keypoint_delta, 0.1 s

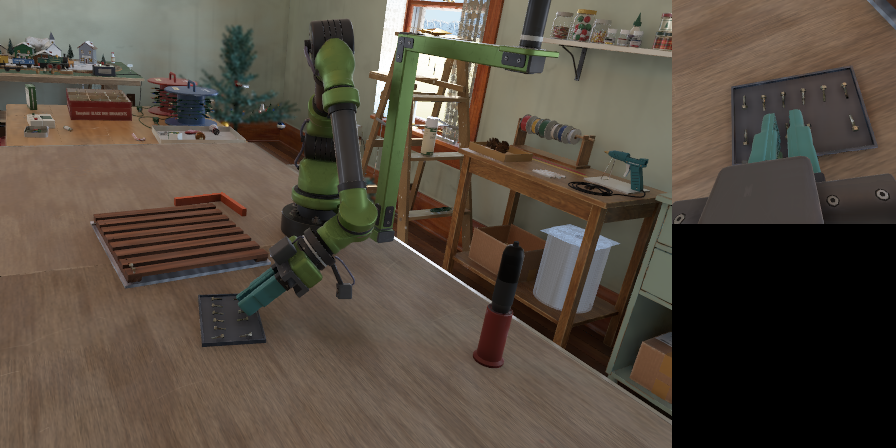R -95 439 764, -73 65 -21, -28 0 96, 12. Camera 476, 4 36 93, 99 -11 0

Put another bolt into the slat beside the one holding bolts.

R500506500
